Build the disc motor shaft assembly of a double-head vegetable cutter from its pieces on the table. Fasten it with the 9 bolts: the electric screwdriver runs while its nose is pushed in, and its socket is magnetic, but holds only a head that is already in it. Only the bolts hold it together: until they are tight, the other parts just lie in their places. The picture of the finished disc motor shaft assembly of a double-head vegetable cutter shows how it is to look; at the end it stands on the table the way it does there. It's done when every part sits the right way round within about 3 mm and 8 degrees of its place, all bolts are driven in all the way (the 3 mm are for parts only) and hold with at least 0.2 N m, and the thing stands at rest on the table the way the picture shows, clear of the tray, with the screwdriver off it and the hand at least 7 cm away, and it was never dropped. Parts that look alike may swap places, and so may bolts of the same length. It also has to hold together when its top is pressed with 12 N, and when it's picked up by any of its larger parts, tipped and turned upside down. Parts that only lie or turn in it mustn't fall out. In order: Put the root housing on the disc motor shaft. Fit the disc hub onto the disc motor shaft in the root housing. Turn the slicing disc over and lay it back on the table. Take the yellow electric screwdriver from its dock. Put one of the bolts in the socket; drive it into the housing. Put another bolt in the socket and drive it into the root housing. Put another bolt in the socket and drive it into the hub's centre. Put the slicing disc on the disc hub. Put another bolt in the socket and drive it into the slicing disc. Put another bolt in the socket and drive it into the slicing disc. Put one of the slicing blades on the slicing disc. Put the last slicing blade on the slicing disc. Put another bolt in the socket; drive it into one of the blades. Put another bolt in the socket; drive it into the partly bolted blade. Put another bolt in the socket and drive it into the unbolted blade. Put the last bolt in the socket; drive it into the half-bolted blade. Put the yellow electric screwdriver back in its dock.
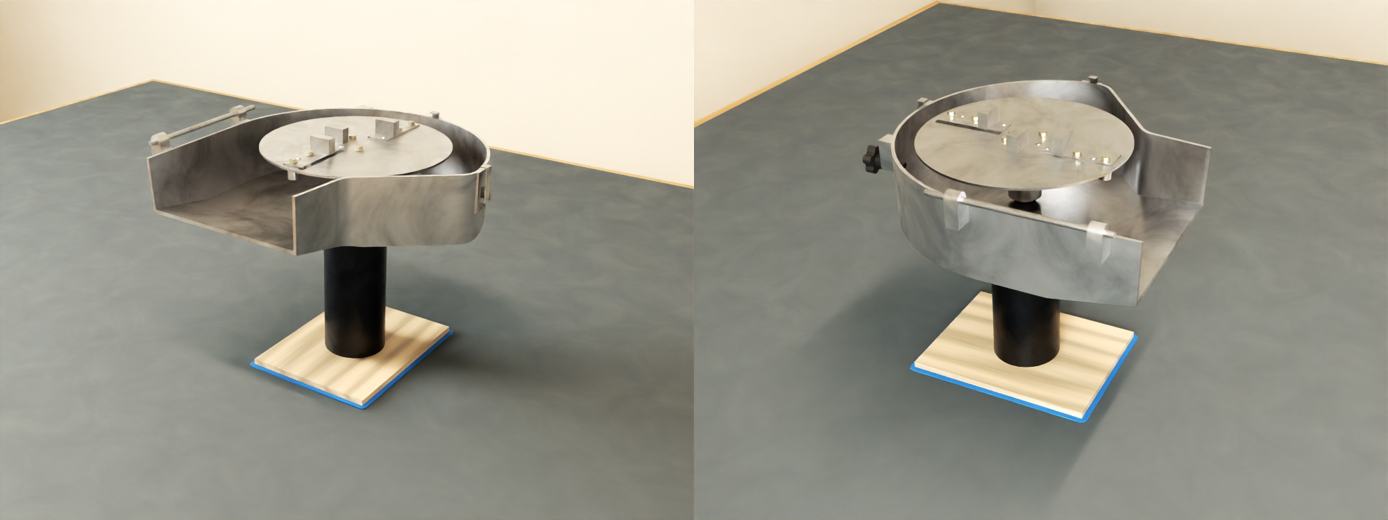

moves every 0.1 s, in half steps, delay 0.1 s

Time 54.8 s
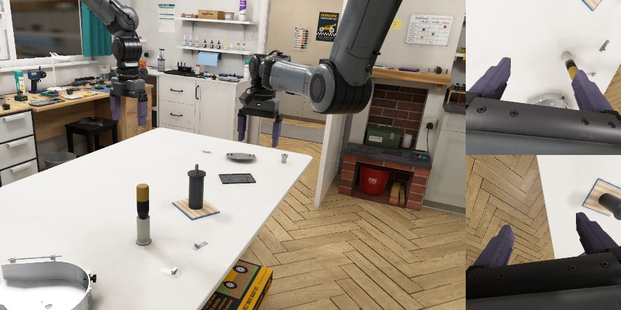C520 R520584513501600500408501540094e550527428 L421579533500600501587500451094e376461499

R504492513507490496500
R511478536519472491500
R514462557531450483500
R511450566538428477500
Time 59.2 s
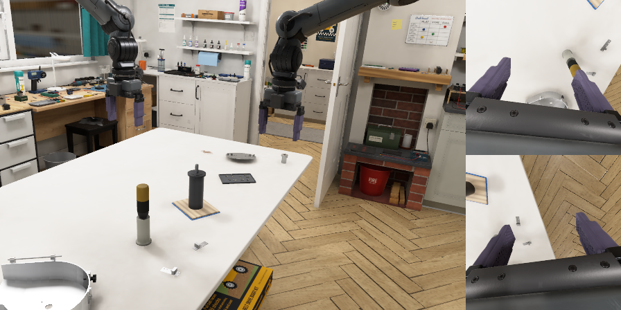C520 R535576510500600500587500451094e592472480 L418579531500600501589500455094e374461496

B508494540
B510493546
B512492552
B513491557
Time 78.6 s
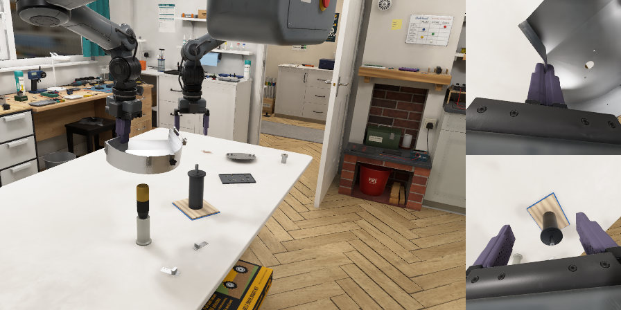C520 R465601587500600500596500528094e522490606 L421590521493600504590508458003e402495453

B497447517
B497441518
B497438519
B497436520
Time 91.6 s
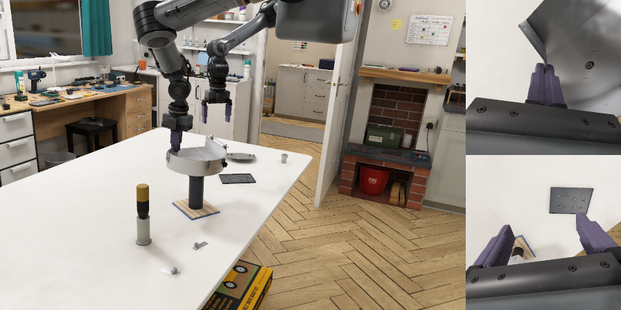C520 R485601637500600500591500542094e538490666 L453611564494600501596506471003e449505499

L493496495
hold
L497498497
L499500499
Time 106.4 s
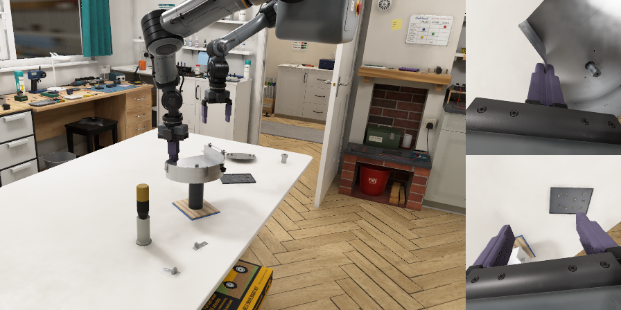C520 R485601637500600500591500542094e538490666 L452620564504600498596495472003e452510504

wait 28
L499504499500500503522
hold
hold
hold
hold
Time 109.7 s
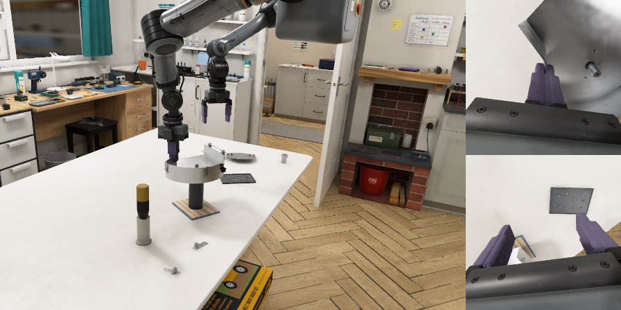C520 R485601637500600500591500542094e538490666 L452620564504600498596496472003e452510504

L501500501
hold
hold
hold
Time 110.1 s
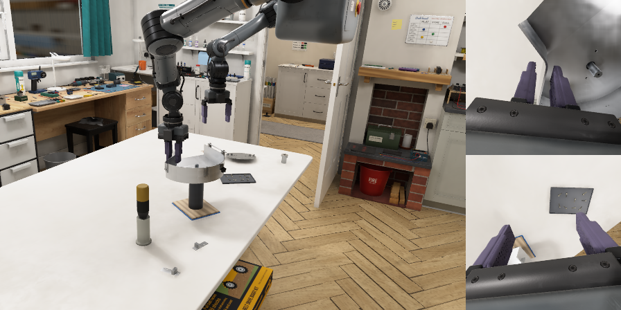C520 R485601637500600500591500542094e538490666 L452621564503600498596497472025e452510504

hold
hold
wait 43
R508504506500504500500 L500492500
R519508512500508500460 L500484500
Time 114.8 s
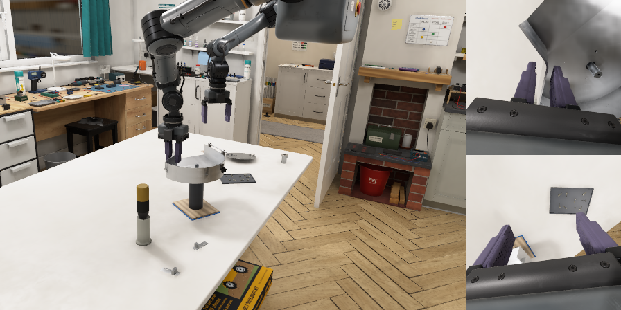C520 R485601637500600500591500542094e538490666 L452620564503600498596497472025e453510504

R534516523500512500500 L500472500
R548522532500518500500 L501460499
R564528542500524500500 L499454501500492500500
R572532548500528500500 L497454503500482500500
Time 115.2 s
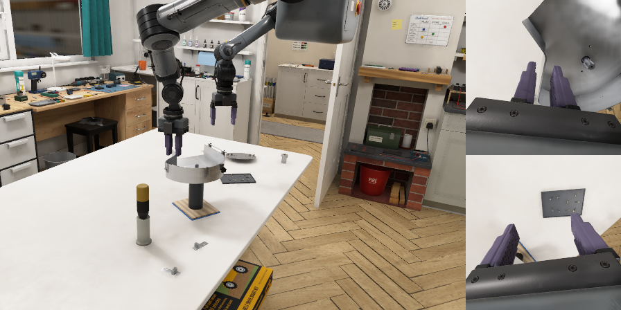C520 R494605643500600500595500531072e545491668 L452613564503600498596497472025e450507502

R577534550500530500500 L494462505500470500500
R575534551500530500500 L490472509499456501500
R576534552500530500500 L488484511499444501500
R576536552501530501500 L486494515499434501500
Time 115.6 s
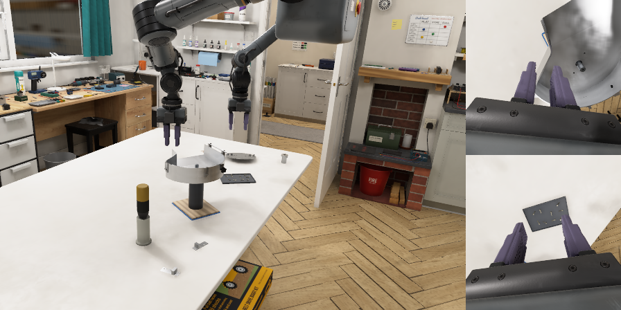C520 R511613654500600500600500508054e560492672 L450605565502600499600498500025e448504500

R575536551501530501500e549496504 L486498515497430503500
R575534554500530500500 L486498515499428501500
R575534554500528500500 L484496515499428501500
R575536551500528500500 L484498512499428501500
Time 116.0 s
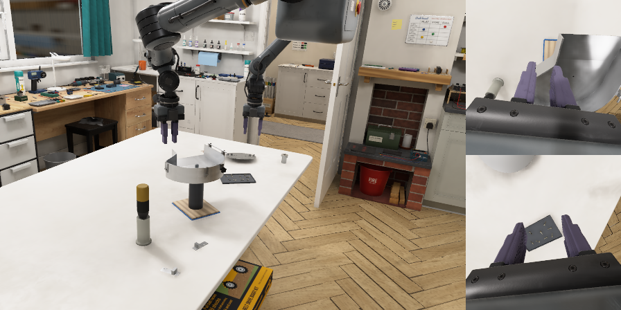C520 R528621666500600500599500485054e572492673 L446605569502600500585499552025e450507502

R575536551500530500500 L485498513500430503500
R576534552500530500500 L484498515500430503500
R576534552500528500500 L485498513500428503500
R574534552503530500500 L485498513500430503500
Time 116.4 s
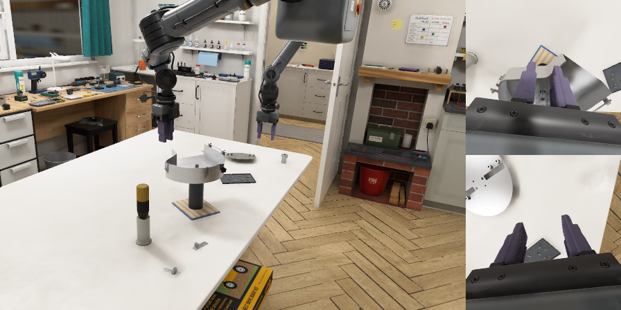C520 R546629677500600500593500463054e580493672 L443604571501600500545500589025e452510504

R574534552501530501500 L487498512499438501500
R575534551500528500500 L490498509500448500500
R570536548500526500500 L491498508501464501500
R555540537500522500500 L494498503499478501500
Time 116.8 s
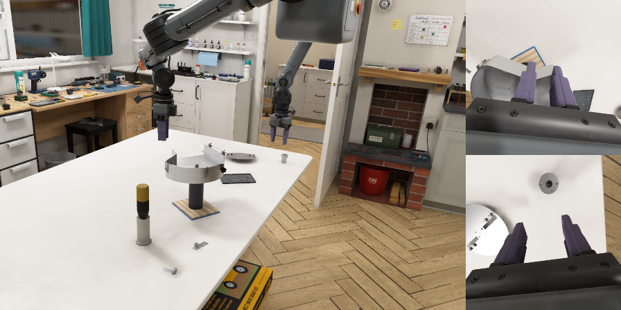C520 R563637689500600501582500443054e584496671 L441604574500600500502500600025e454511506

R541538528500516500500 L497498503500488500500
R524532518501510501500e485528492
R512526508
R503518503
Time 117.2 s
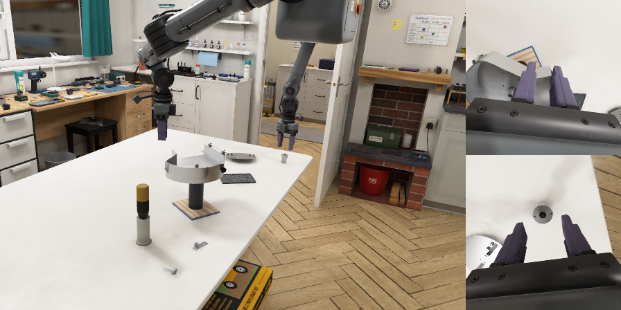C520 R570645694499600501576501434054e582503669 L440603574500600500494500600025e455512507

R501508501
hold
R500500500
hold
hold
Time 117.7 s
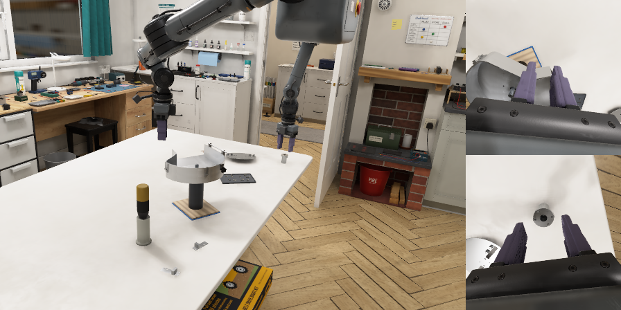C520 R571646694499600501576501435054e581505668 L440603574500600500494500600025e455512507

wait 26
R500506500
R500512500
R501522501500502497500
R501528501
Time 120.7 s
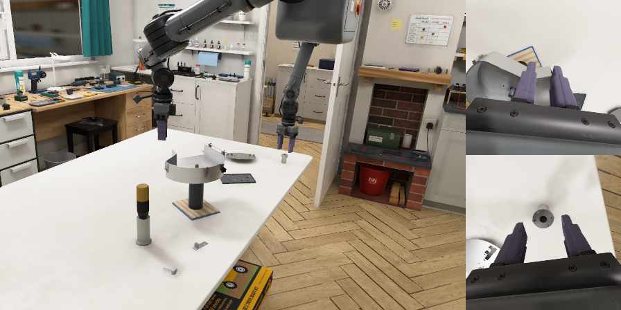C520 R571648694499600501576501435054e580507667 L440603574500600500494500600025e455512507

R500528500
R501526501
R501520501
R500514500
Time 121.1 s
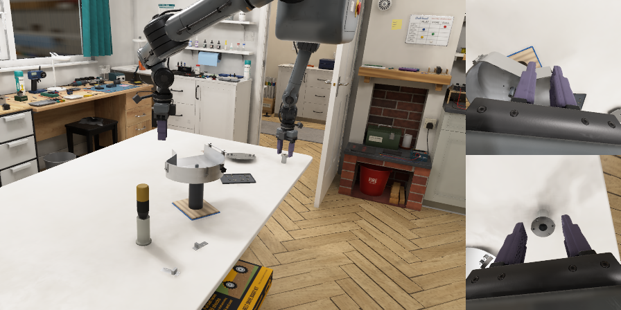C520 R571654695500600501575500434054e577514664 L440603574500600500494500600025e455512507

R500508500
R500504500
R500502500
hold
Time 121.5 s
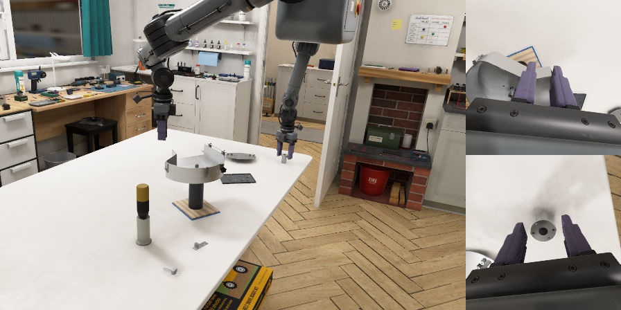C520 R571656695500600501575500434054e576516662 L440603574500600500494500600025e455512507

hold
R500500500500500500474
hold
hold
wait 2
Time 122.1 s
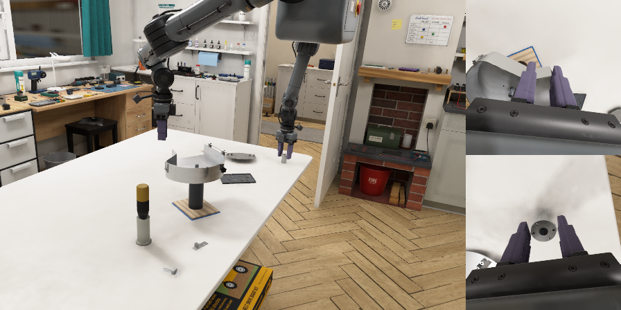C520 R571656695500600501575500434037e576516662 L440603574500600500494500600025e455512507

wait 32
R500498500
R500492500
R501482501
R500468503500502500500
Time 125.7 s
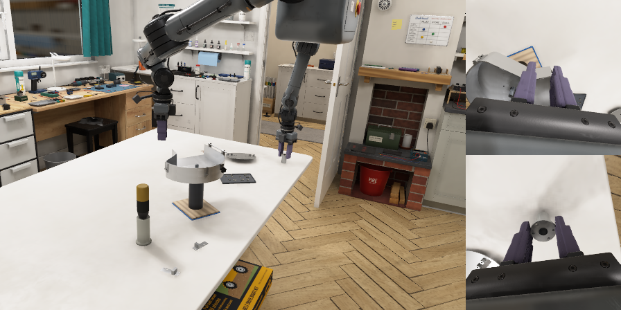C520 R571655695500600501575500434036e576516663 L440603574500600500494500600025e455512507

R499456501501506501500
R493450495507514507500
R488448489511522512500
R483452483517534519500
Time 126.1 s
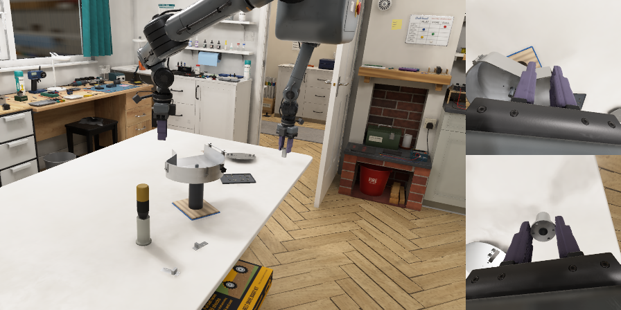C520 R570647694498600504571504430036e582505668 L440603574500600500494500600025e455512507

R476456482521546527500
R474460477522552534500
R472462477522554539500
R470462476519554542500
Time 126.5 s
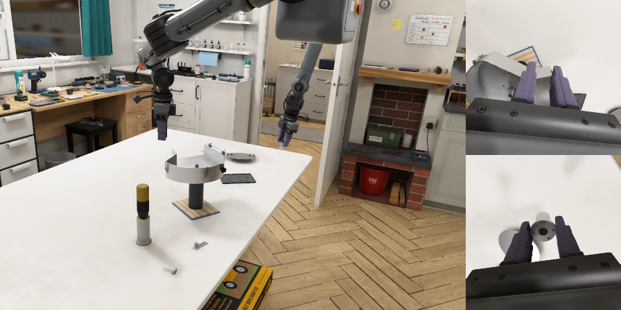C520 R566637690483596522542527413036e593495669 L440603574500600500494500600025e455512507

R470460476519552545500
R470458476517550549500
R472458474513548553500e496532490
R472458474510544556500
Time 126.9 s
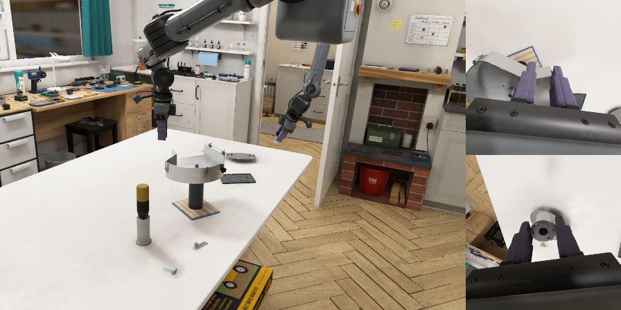C520 R559628684466582546492546411036e598496668 L440603574500600500494500600025e455512507

R469458474510542559500
R473458473508538560500
R474458475507532558500
R480468480504522547500
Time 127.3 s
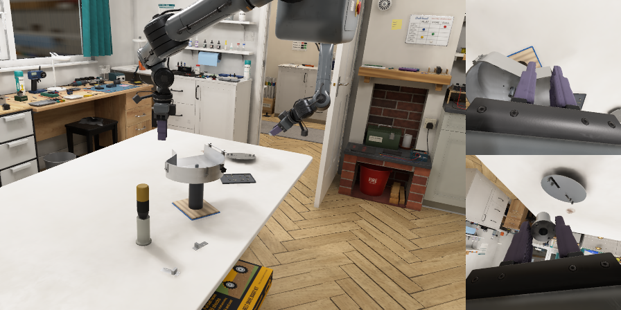C520 R552618678453561564445536425036e596507664 L440603574500600500494500600025e455512507

R484478485504514534500e510546469
R485482486503510530500e529538463
R488482487503510527500e549534456
R488480487503510530500e560532447
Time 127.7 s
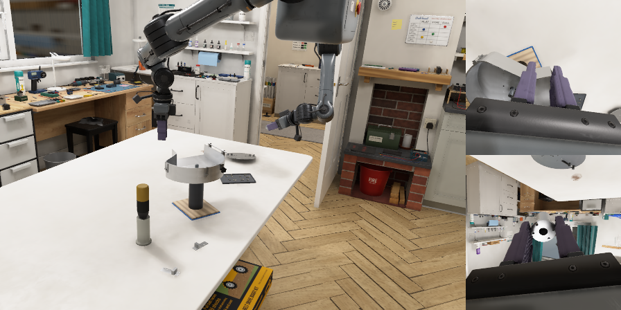C520 R548613674446544572427518434036e599517657 L440603574500600500494500600025e455512507

R487476485501510537500e560536435
R484472482500510543500e557540425
R483468481500510548500e547544418
R480460475501510558500e538550404
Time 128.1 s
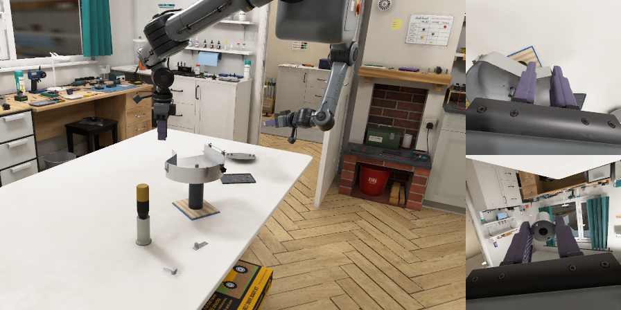C520 R545608671443529577419497441036e612525643 L440603574500600500494500600025e455512507

R477454472501508567500e526554394
R478454469499502571500e510554394
R478454469499498571500e496550399
R482460473499496562500e485542414
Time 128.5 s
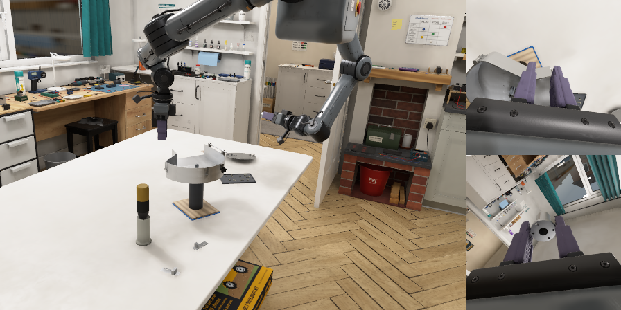C520 R540598665440500580427458445036e618536621 L440603574500600500494500600025e455512507

R486466478499496550500e481534431
R488476484501496534500e485524447
R492486491500496521500e489516461
R496492496501498510500
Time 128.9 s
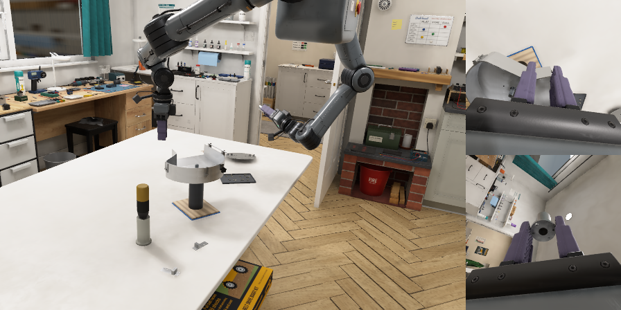C520 R536590660442478578450434444036e615543605 L440603574500600500494500600025e455512507

hold
hold
hold
hold
hold
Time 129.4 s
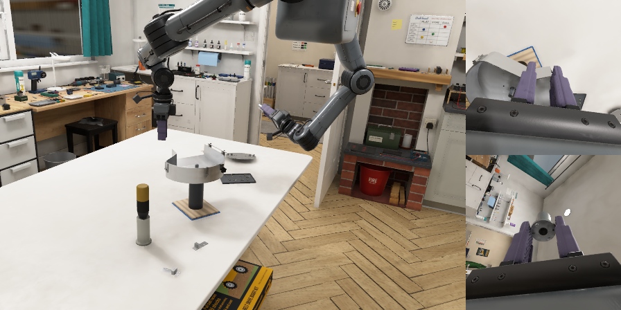C520 R536589659443475578454432444036e614544603 L440603574500600500494500600025e455512507

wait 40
R496498501
R479498500501494499500
R453494499505488493500
R429490496506482486500
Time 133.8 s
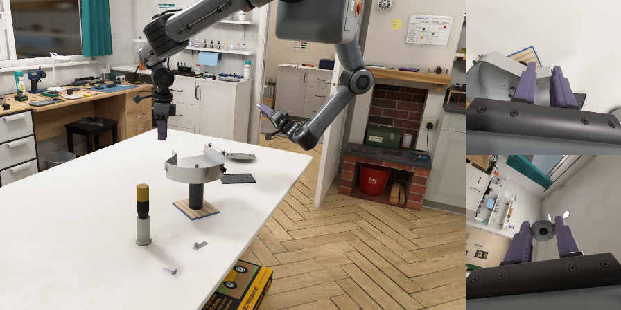C520 R532589659440475576454433442036e614544604 L440603574500600500494500600025e455512507

R410488489508476482500
R396484480513470478500
R387482470517464474500
R386480457523460469500
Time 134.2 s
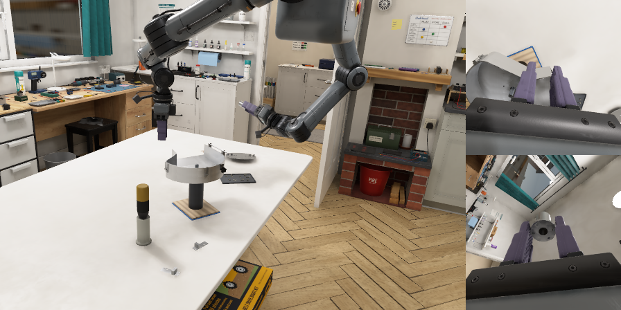C520 R511586656423480560458445428036e612542615 L440603574500600500494500600025e455512507

R391480442530456465500
R402482427539450462500
R418484418547446463500
R437488409557442465500
